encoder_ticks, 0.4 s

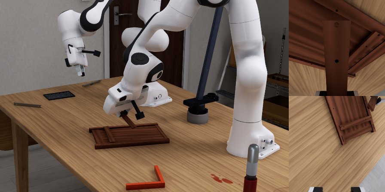R joints 25 -13 -20 149 30 47 23, 470 -262 236, -4 43 -90, 63 71 31, 34. L joints 45 12 1 141 65 18 -99, 421 11 123, 1 -42 -91, 99 11 -4, 20. Camera 1359 1529 774, -54 -78 -31, -83 56 2
2337,1897,1825,3749,2387,2581,2313,34,2561,2187,2058,3653,2792,2252,923,20

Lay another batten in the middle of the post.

2299,1889,1854,3766,2153,2538,2218,34,2676,2209,1965,3670,2518,2233,1069,0
